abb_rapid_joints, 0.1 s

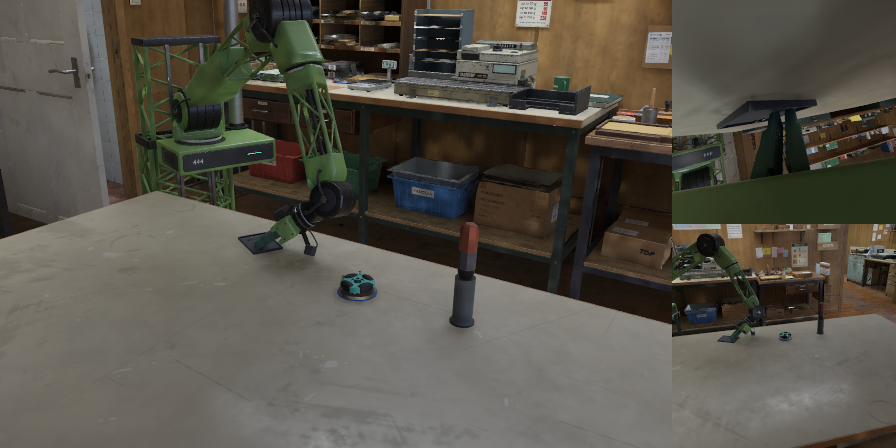R joints 2 59 96 -36 75 -18, 761 -163 9, -62 -54 -57, 66 -75 0, 6. Torso joints 607. Base. Camera 2041 -807 599, -77 53 -35, 57 82 0
MoveAbsJ [2.0,58.8,96.2,-36.3,75.0,-17.5], vmax, fine, tool0;
g_MoveTo 6.1;
Set_torso [606.7];
Set_base [0.0,0.0,0.0];

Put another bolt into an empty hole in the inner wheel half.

MoveAbsJ [2.0,58.5,96.4,-36.2,75.1,-17.6], vmax, fine, tool0;
g_MoveTo 0.0;
Set_base [0.2,0.1,0.0];
